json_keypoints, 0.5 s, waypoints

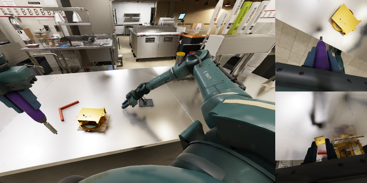R 538 -223 39, 38 57 -73, -85 52 -3, 24. L 463 129 308, 0 1 -100, -17 -99 -1, 30. Base. Head -34 38. Camera 101 -48 527, 65 -44 -62, -56 -83 0
{"right": {"points": [492.2, -292.0, 126.3, 556.4, -234.5, 39.9, 519.0, -211.7, 38.4]}, "left": {"points": [463.1, 127.8, 428.4, 458.3, 104.1, 308.2, 466.8, 153.0, 308.5]}, "base": [0.0, 0.0, 0.000], "head": [-0.594, 0.663]}

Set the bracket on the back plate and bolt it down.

{"right": {"points": [477.2, -279.2, 152.6, 540.7, -203.1, 84.2, 523.7, -200.6, 74.1]}, "left": {"points": [488.9, 13.9, 431.6, 485.7, -2.6, 311.6, 491.7, 31.6, 311.7]}, "head": [-0.591, 0.663]}
